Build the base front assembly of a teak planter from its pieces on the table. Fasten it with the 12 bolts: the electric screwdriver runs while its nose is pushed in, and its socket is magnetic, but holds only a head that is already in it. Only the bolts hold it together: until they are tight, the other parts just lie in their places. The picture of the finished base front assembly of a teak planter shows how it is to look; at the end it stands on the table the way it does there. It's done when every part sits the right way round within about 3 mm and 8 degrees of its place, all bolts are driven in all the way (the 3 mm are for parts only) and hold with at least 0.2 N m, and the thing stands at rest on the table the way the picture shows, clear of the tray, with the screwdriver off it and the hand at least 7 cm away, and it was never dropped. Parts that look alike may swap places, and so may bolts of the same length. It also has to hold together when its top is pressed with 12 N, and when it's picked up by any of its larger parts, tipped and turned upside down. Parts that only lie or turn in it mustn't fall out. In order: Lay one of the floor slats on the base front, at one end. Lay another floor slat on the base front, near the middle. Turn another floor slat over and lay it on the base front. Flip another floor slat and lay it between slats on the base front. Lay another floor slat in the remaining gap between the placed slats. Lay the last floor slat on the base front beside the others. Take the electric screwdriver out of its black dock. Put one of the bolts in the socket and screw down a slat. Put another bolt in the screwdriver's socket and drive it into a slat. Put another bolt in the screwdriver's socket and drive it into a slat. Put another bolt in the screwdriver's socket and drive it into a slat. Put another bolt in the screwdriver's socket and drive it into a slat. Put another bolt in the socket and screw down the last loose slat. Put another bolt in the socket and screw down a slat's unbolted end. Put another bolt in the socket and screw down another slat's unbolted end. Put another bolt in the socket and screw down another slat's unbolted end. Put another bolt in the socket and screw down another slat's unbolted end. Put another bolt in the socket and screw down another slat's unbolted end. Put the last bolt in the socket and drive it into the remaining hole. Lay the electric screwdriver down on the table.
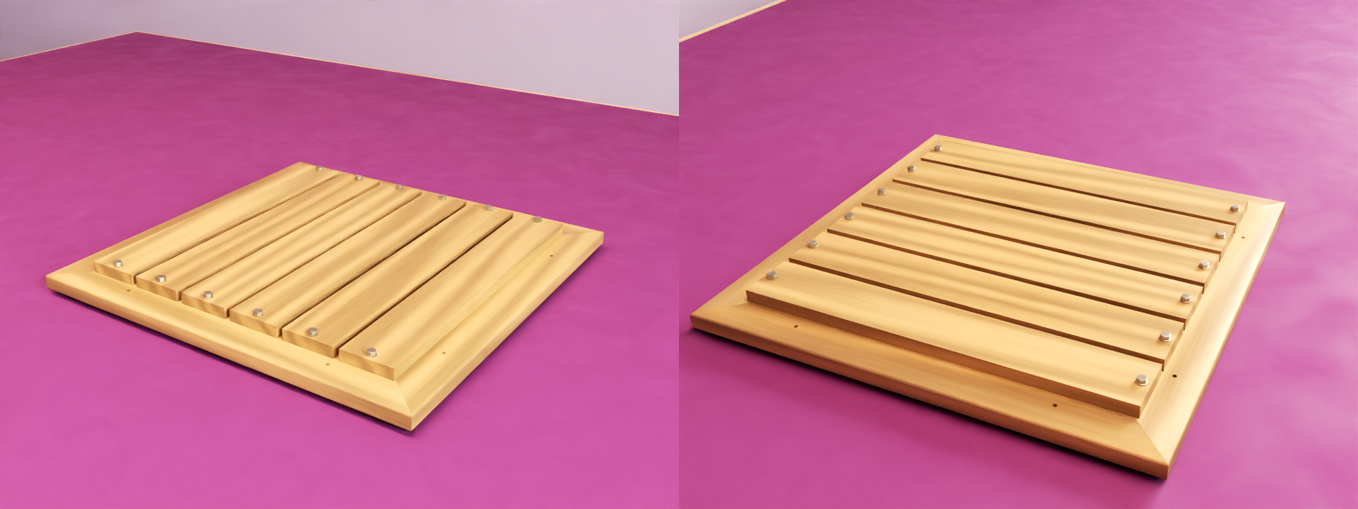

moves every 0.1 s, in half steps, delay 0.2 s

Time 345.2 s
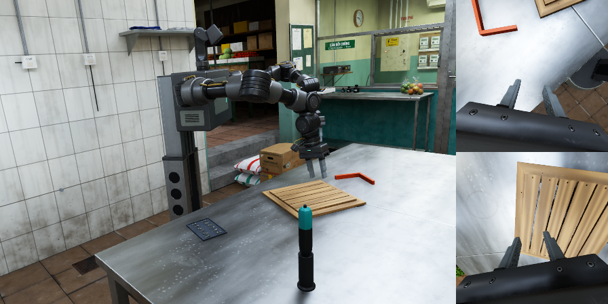C514 R580608570521597488429523566045e520514548 L608602692501596473401505514045e583513763

R473440527485454486500 L491460553483462505500
R480448523488460487500 L495464544485468505500
R484460517491470490500 L498474534489476504500
R489474512494478494500 L499482523492482502500
R495484506496488495500 L500490513496490501500
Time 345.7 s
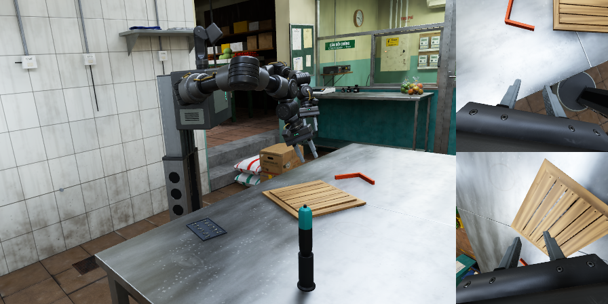C514 R574593577539591488414540531045e512504542 L606592705508591460402500481045e574513786

hold
hold
hold
hold
hold
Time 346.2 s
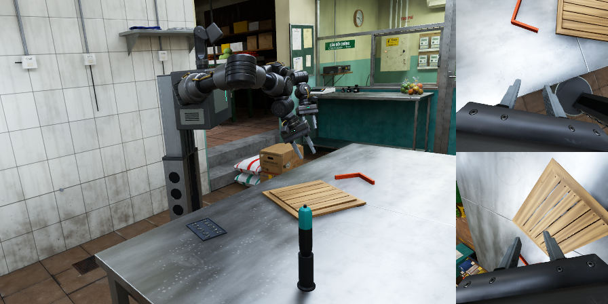C514 R573591577541590488413543526045e510503541 L606591706509591459403500477045e573513789

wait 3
B500500499
R497500497 L501500496 B500500495
R489500491500502500500 L502500487500502500500 B500500488
R481500481500504500500 L502498474500504500500 B500500480
R475500472500506500500 L501498464500506500500 B500500472
R472500471500506500500 L501498462500508500500 B500500466
